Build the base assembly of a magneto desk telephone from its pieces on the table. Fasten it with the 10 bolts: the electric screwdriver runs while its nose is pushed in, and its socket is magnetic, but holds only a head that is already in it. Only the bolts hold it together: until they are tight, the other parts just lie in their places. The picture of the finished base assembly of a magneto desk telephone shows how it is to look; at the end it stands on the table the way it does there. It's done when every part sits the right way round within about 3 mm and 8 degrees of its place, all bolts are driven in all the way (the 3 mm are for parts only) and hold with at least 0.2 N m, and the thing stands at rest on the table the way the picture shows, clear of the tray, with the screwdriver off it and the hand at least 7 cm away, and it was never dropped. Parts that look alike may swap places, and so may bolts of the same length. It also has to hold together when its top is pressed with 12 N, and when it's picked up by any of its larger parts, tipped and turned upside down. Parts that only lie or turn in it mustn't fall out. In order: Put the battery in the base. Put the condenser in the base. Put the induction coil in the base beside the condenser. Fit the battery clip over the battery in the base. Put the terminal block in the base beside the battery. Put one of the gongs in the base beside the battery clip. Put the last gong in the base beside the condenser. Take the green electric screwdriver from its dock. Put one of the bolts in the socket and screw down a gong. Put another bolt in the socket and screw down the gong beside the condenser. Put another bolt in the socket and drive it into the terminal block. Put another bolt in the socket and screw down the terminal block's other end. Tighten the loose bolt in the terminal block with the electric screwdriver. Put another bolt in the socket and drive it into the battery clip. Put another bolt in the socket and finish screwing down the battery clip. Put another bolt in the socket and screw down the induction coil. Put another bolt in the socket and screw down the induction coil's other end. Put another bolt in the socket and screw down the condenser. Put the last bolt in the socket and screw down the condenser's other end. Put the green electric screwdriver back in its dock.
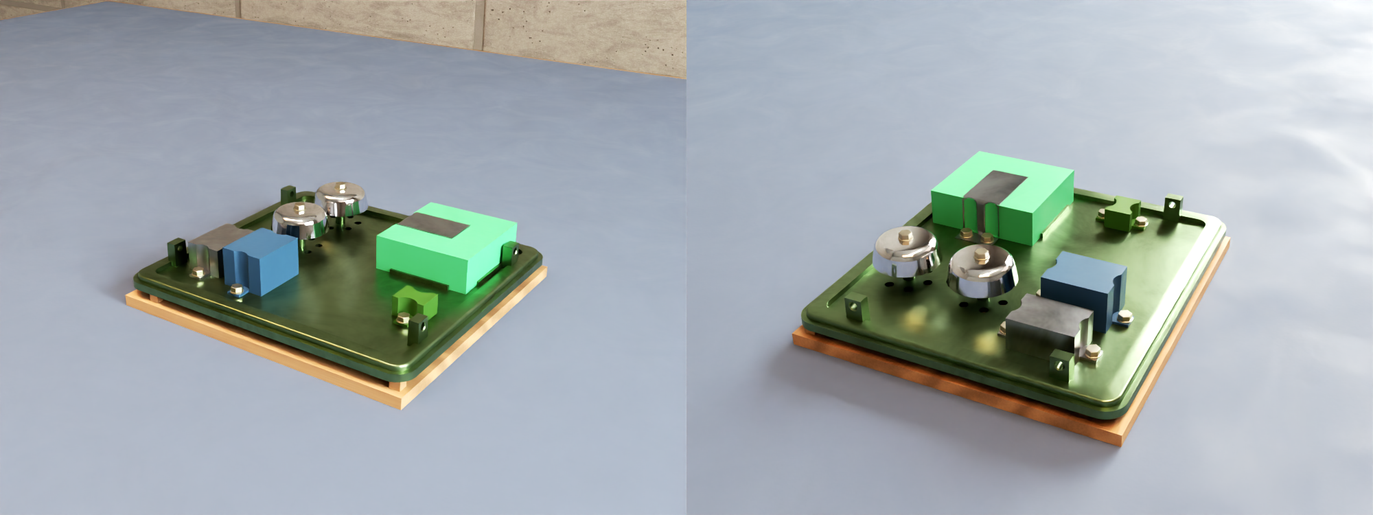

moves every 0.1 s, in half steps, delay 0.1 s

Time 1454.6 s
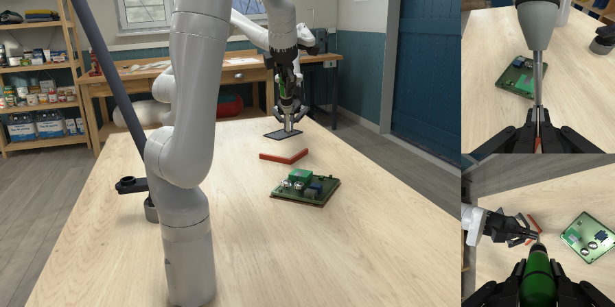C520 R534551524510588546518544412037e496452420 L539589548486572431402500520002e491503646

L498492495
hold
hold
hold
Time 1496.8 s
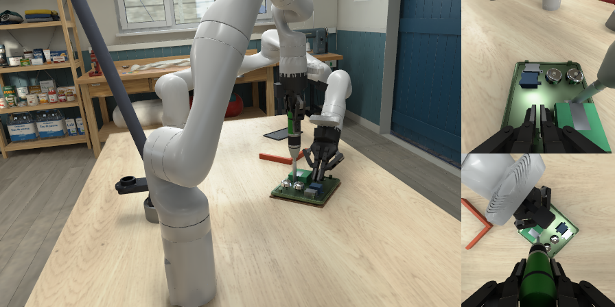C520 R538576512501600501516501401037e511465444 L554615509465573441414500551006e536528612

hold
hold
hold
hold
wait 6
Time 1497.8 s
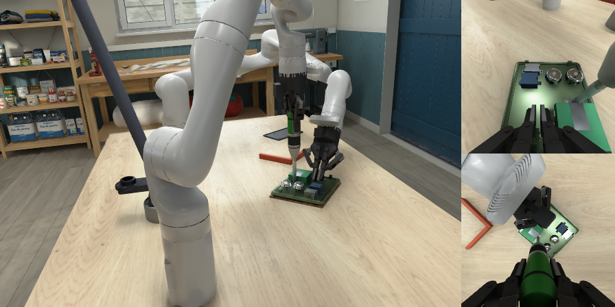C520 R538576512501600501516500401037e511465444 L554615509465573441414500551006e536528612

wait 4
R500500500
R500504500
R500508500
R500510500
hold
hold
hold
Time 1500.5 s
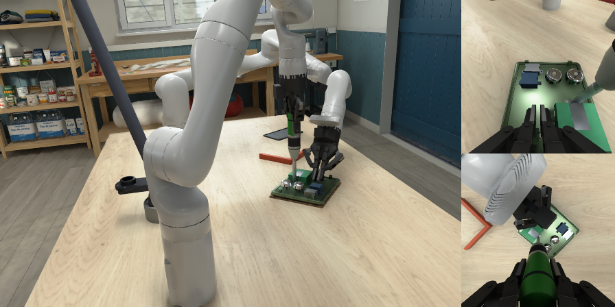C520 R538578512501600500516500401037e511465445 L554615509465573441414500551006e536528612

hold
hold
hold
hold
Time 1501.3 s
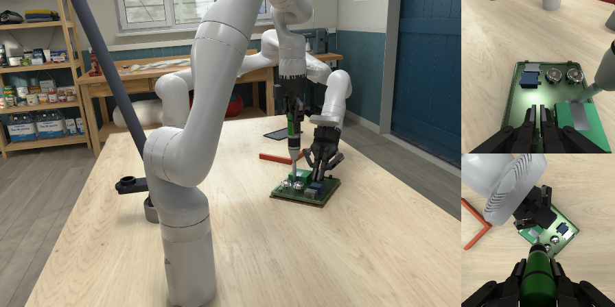C520 R538578512501600500516500401037e511465445 L554615509465573441414500551006e536528612

R501508498
R501506498
R501504498
R500502500
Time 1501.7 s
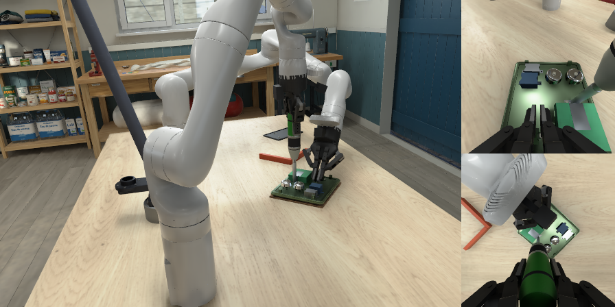C520 R538578512501600500516500401037e511465445 L554615509465573441414500551006e536528612

R500500500
R500498500
hold
hold
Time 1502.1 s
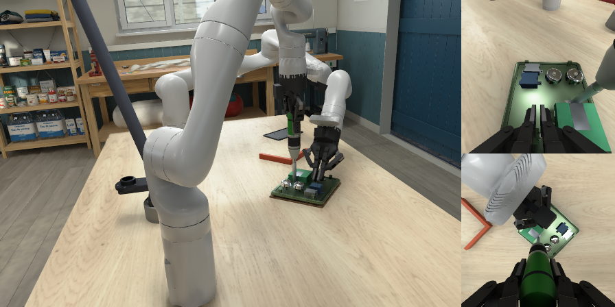C520 R538577512501600500516500401037e511465445 L554615509465573441414500551006e536528612

hold
hold
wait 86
R500498500
R501496498
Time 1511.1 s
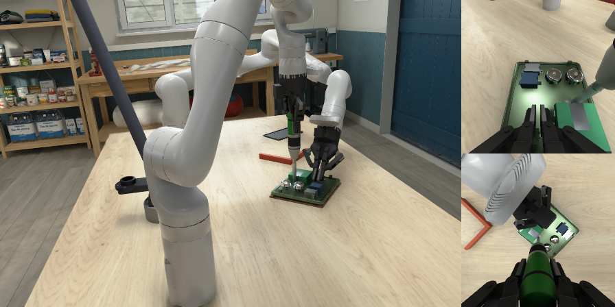C520 R538577512501600501516500401037e511465445 L554615509465573441414500551006e536528612

R500490500
R500480500
R501470503 L497506501
R501468503 L497502501
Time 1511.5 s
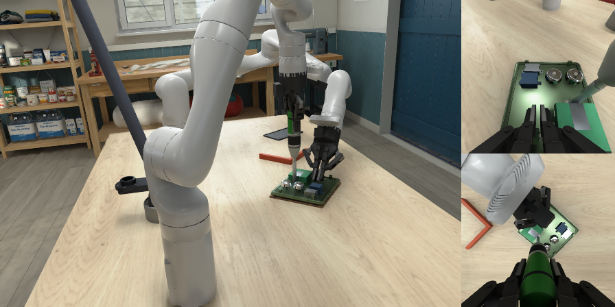C520 R538575512501600501516501401037e511464444 L554615509465573441414500551006e536528612

R500478500 L497496501
R500482500 L496484503
R500486500 L498468508501502498500
R500486500503500499500 L499454520503504495500
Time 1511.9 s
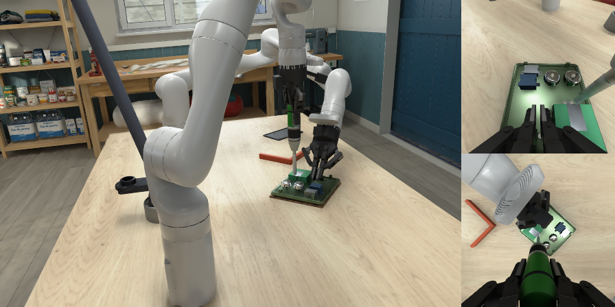C520 R538571512501600500516500401037e509463443 L554612509465574442414501552006e535525613

R498478499507500499500 L495452534504506493500
R497464501515500497500 L496452554506506489500
R494452508522500496500 L496460575507508488500
R492442519528500495500 L495466590508512486500
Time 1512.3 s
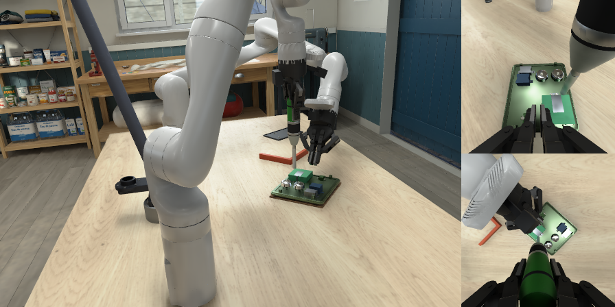C520 R537564513503599511516510402037e506459436 L553602520468578446417505556006e528514618

R492442528531500494500 L493478598510514485500
R493448535533500493500 L488484603510512485500e448468547
R491460538532500495500 L485488603509512487500
R493470535530500496500 L490492608509514487500
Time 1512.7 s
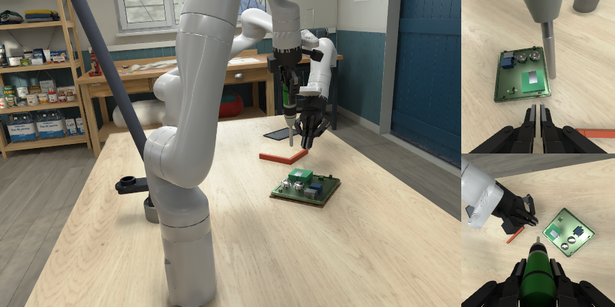C520 R536555519507595531517529406037e501454427 L551599539472584454422509563006e519508625

R496476529525500495500 L491496606510514485500
R496484520518500496500 L488498607510514485500
R498490512513500498500 L487500604511514488500
L485502603511514488500
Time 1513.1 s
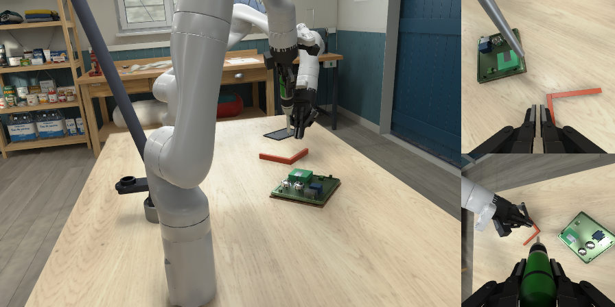C520 R535551524510588546518544412037e497452421 L548598564478590463431513572006e504502637

L485504603511514488500
L488506607512514486500e446492532
R500498500 L491506606513514489500
L490506608513514489500
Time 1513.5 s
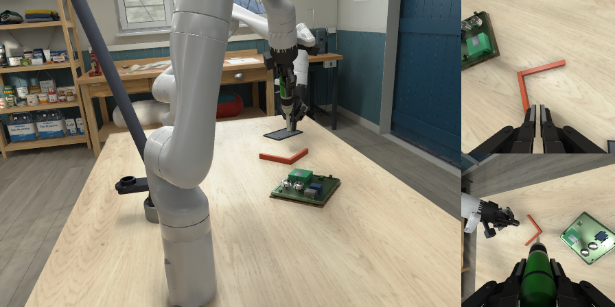C520 R535551525510588547518544412037e497452420 L546599584483594471439513579006e495501642

L490506608513514489500
L490506608513514489500
L491510606513516489500
L492514607513516489500e455510526
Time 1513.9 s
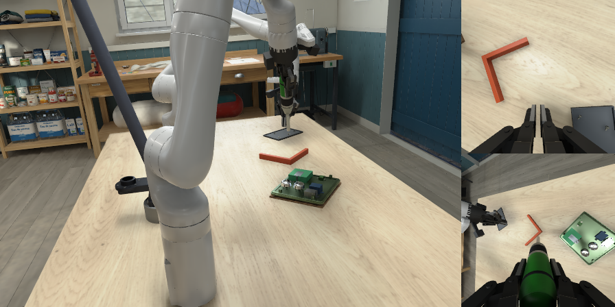C520 R535551525510588546518544412037e497452420 L544600607489598481449511585006e483500647

L492520607515514490500
L491522606515514490500
L489526601514514491500
L489536592514514491500
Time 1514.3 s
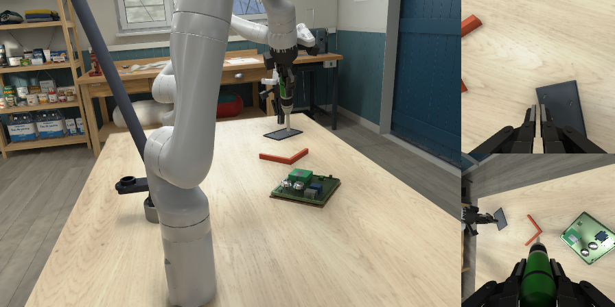C520 R535551525510588546518544412037e497452420 L541605633495600492461505592006e472503654

L493540576512512491500e473524522
L496538554510510494500
L497532535507506495500
L500522513
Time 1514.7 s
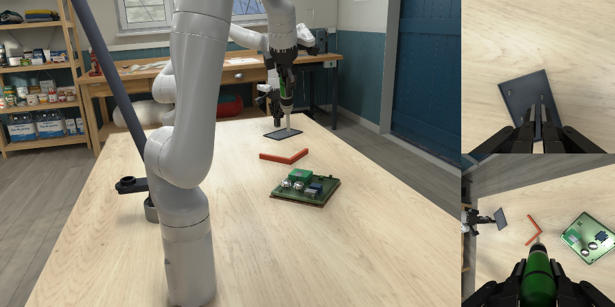C520 R535551525510588546518544412037e497452420 L540612644499600498468501595006e468507657

L499514506503502499500
hold
hold
hold
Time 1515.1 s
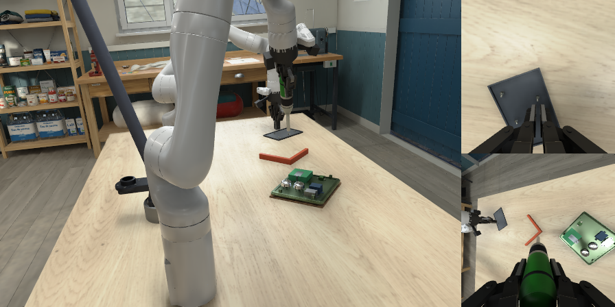C520 R535551525510588546518544412037e497452420 L540615646500600500469500595006e467508658

L500500500
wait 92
L500502500
L500508500
L500514500500502500500
L498520499
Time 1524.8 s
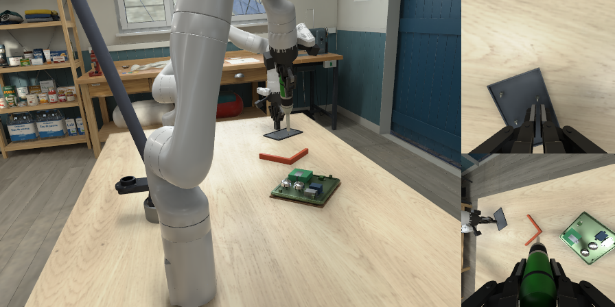C520 R535551525510588546518544412037e497452420 L540616646500600500469500595006e468509658

L498518499500502500500
L496516498
L498510499
L498506499
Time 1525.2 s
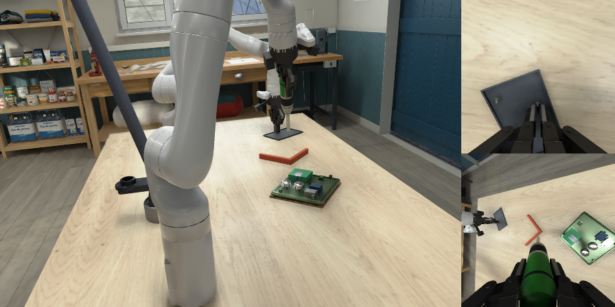C520 R535551525510588546518544412037e497452420 L540619646500600500471500596006e468510658

hold
L498504499
hold
hold
L498504499500500500495
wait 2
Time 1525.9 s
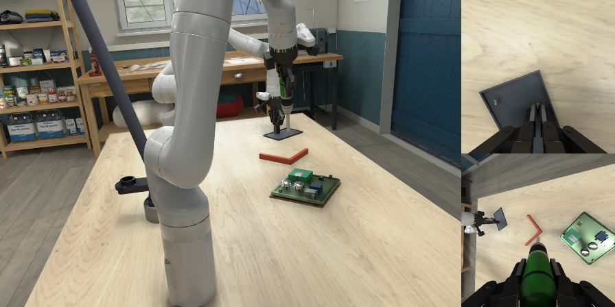C520 R535551525510588546518544412037e497452420 L540619646500600500471500596002e468510658

hold
hold
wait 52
L500500500
L498496499
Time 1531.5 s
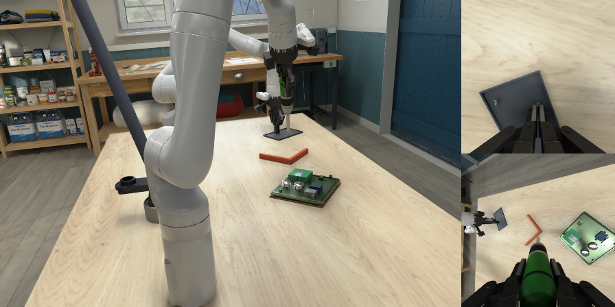C520 R535551525510588546518544412037e497452420 L540619646500600500471500596002e468510658

L500486496498498499500
L500472491496494500500
R500498500 L502458476492488502500e498488495
L503452461488482505500
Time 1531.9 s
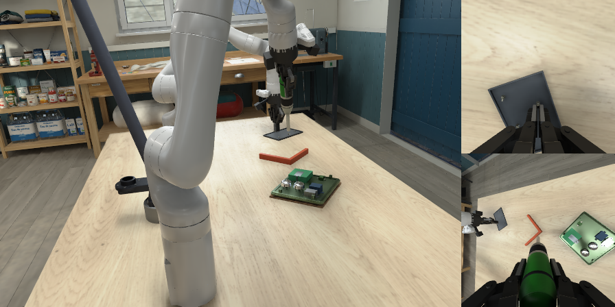C520 R535551525510588546518544412037e497452420 L540616644500600498468502595002e467509658

L506452438483476507500
L505458419477472508500
L503466406477470508500
L504474400476470510500
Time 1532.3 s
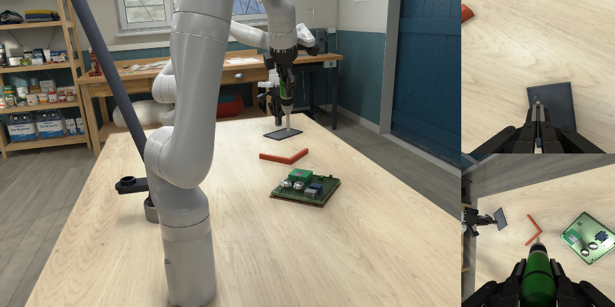C520 R535551525510588546518544412037e497452420 L540606630497599485451511586002e469505656

L503482397477470513500
L500484398477470513500e522504496
L499488397477470513500
L499490397478470515500
